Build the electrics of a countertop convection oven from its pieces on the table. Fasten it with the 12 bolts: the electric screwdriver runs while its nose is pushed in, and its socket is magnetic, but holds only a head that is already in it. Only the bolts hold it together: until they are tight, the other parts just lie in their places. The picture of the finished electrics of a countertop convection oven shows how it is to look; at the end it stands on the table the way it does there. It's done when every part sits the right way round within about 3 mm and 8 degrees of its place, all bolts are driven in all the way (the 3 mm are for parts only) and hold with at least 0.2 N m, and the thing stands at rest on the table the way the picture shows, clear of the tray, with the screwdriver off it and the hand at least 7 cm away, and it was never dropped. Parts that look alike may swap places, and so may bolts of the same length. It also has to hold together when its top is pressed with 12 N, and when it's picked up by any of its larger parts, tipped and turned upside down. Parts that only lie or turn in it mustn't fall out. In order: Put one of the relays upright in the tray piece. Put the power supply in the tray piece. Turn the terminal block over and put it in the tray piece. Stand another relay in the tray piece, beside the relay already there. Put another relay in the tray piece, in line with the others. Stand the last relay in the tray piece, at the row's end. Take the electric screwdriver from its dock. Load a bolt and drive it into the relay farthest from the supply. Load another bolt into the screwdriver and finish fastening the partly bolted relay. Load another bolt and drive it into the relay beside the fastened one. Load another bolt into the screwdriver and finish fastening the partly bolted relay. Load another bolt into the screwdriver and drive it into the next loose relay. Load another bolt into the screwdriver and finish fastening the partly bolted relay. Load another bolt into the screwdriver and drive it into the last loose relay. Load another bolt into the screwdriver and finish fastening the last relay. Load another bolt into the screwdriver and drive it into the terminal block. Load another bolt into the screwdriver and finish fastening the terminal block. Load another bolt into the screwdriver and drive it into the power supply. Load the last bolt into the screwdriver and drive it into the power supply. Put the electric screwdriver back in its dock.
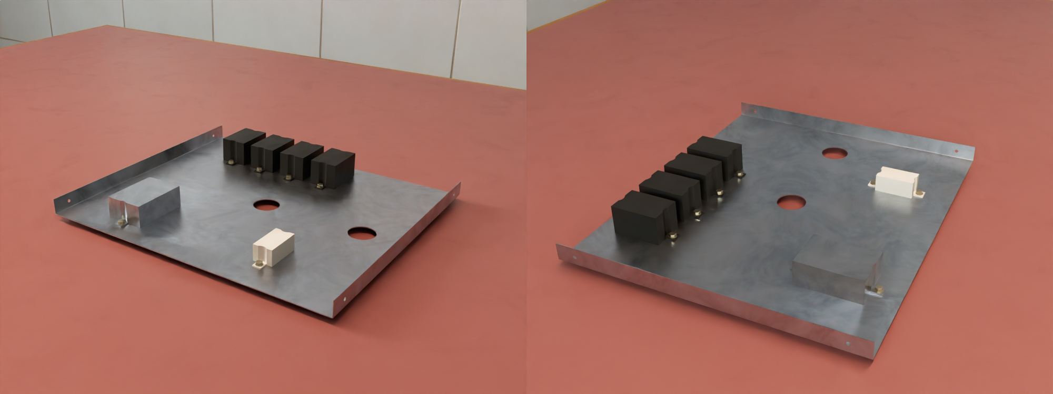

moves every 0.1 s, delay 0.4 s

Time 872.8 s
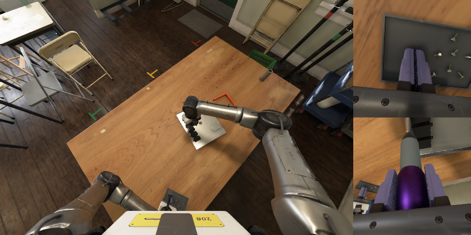C569 R524674304512596476588501547036e590610282 L490719195512595528592500460002e418655224 E500569

hold
R500504499
hold
hold
R501504499
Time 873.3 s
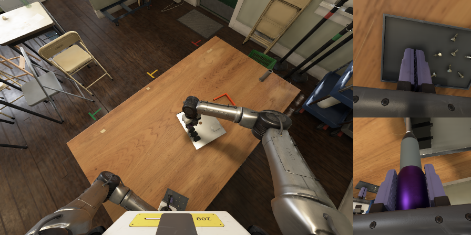C569 R524675304512596476588501547036e590610282 L490719195512595528592500460002e418655224 E500569

hold
hold
R500504499
hold
hold
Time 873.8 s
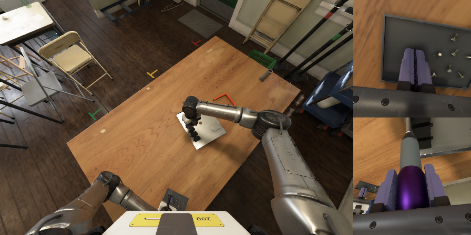C569 R524675304512596476588501547036e590610282 L490719195512595528592500460002e418655224 E500569

R501504499
R501505499
hold
R500504499
hold
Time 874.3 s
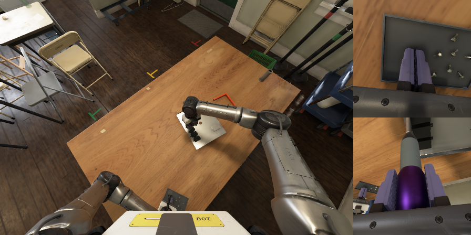C569 R524675304512596475588501547036e590610282 L490719195512595528592500460002e418655224 E500569

hold
hold
R501504499
hold
hold
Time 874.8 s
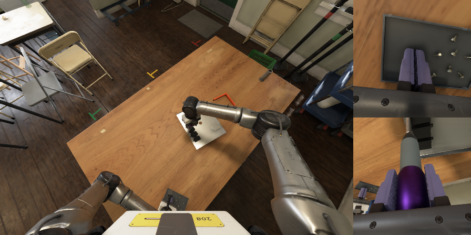C569 R524676304512596475588501547036e590610282 L490719195512595528592500460002e418655224 E500569

R500504499
hold
hold
R501505499
hold
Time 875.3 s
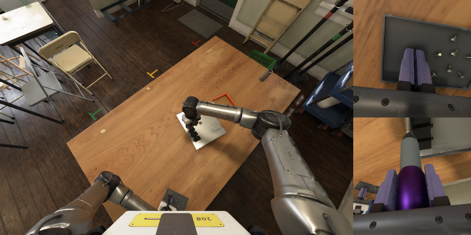C569 R524676304512596476588501548036e590610282 L490719195512595528592500460002e418655224 E500569

hold
hold
R500504499
hold
hold
R501504499
hold
Re492561460
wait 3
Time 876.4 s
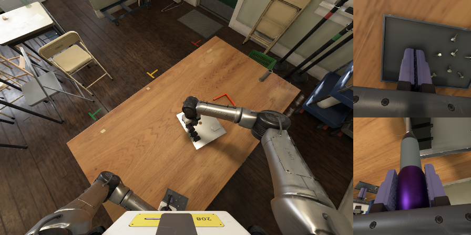C569 R524676304512596475588501547036e590610282 L490719195512595528592500460002e418655224 E500569

hold
hold
hold
hold
hold
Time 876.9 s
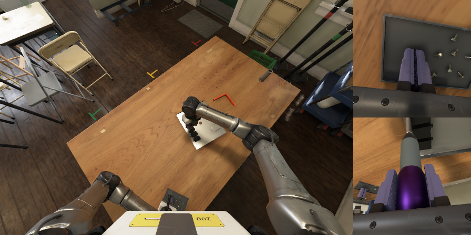C569 R524676304512596475588501547036e588625272 L490719195512595528592500460002e418655224 E500569

hold
hold
hold
hold
hold
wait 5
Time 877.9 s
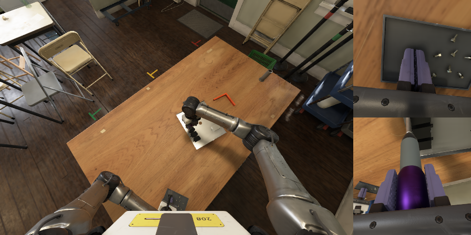C569 R524676304512596476588501547036e588625272 L490719195512595528592500460002e418655224 E500569

R500503498
R500502498
R500500499
R500498499
R501496499
R501495499
R501493500
R501493501
hold
